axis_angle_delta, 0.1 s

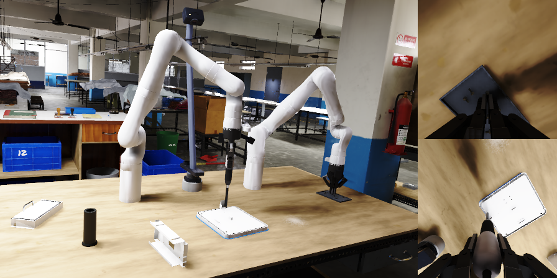R 308 11 218, 0 2 -100, 87 -50 -1, 34. L 280 686 28, 0 0 -100, 54 84 0, 3. Camera 1456 -725 551, -86 47 -18, 47 88 8

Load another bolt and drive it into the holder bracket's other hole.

right position: 0.0 -0.1 -0.2; gripper: 0.0
left position: 0.0 -0.1 -0.2; rotation: 0.23 0.97 -0.01 0.1; gripper: 0.4
